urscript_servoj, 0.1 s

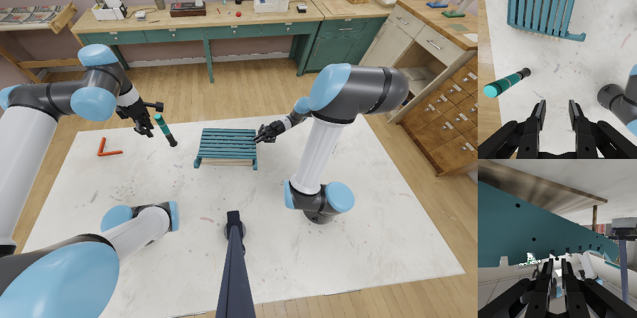R joints -13 24 117 67 36 14, 439 -174 114, -36 91 -17, -93 -37 0, 12. L joints -3 -25 112 87 90 93, 379 300 330, 0 0 -100, -100 -10 0, 36. Camera -94 -7 847, 49 -6 -87, -11 -99 0
servoj([-0.2342, 0.4121, 2.0381, 1.1714, 0.6337, 0.2419]) # right
rq_move(218) # right
servoj([-0.0452, -0.4297, 1.9462, 1.5131, 1.5709, 1.6212]) # left
rq_move(146) # left

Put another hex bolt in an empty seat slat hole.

servoj([-0.2609, 0.3857, 2.0130, 1.1264, 0.6647, 0.2580]) # right
